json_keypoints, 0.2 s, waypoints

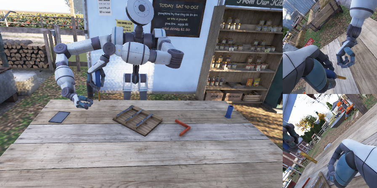R 581 -348 152, 10 98 -15, 99 -11 -6, 0, tips 24 51 133, 28 66 135, 9 55 83. L 606 -301 311, 16 15 -98, -22 97 11, 21, tips 21 -31 153, 34 -74 154, 8 -72 155. Base. Camera 1658 -118 750, -90 10 -43, 9 100 5
{"right": {"points": [569.9, -465.8, 170.1, 571.4, -346.6, 152.6, 591.3, -348.8, 151.4], "thumb": [24.2, 50.8, 133.2], "index": [27.7, 66.2, 135.1], "middle": [8.8, 55.2, 82.6]}, "left": {"points": [586.4, -319.0, 427.8, 601.5, -281.1, 313.0, 610.5, -321.2, 308.4], "thumb": [20.9, -31.2, 152.9], "index": [33.6, -74.1, 154.1], "middle": [8.5, -71.8, 154.5]}, "base": [0.0, 0.0, 0.000]}

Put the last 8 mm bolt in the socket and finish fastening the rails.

{"right": {"points": [573.9, -441.0, 155.0, 582.4, -321.1, 149.4, 601.9, -324.2, 146.4], "thumb": [24.6, 53.5, 131.5], "index": [28.6, 63.6, 133.8], "middle": [8.8, 55.3, 82.7]}, "left": {"points": [586.2, -318.7, 428.3, 602.9, -287.9, 312.8, 608.6, -313.6, 309.8], "thumb": [22.9, -57.2, 145.7], "index": [31.6, -61.1, 149.8], "middle": [8.1, -61.8, 150.2]}, "base": [-0.2, 0.1, 0.000]}
